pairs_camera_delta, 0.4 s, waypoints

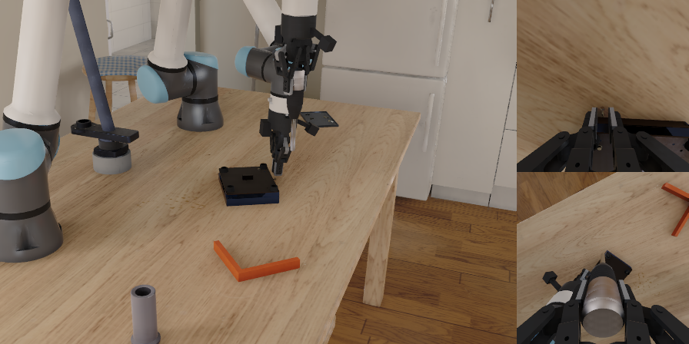R 82 -199 1378, -3 92 39, -70 26 -67, 37. L 50 -19 1602, -9 92 39, 23 40 -89, 14. Camera 658, 2 -92 -39

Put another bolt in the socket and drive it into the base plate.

R: position x=-1 y=+0 z=+0 rotation rx=+0.1 ry=+0.5 rz=+0.1 grip=-10 | L: position x=+0 y=+15 z=+6 rotation rx=-0.1 ry=+0.0 rz=-0.1
